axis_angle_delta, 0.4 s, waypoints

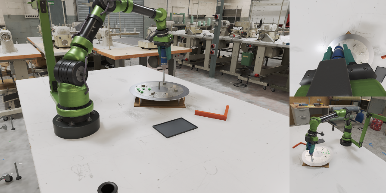R 547 170 199, 27 9 -96, 30 -95 0, 37. Camera -172 -743 401, 51 79 -35, 84 -54 1

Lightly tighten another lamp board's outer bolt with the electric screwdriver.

position: 0.0 0.0 -0.8; rotation: -0.73 0.66 0.16 0.3; gripper: 0.0
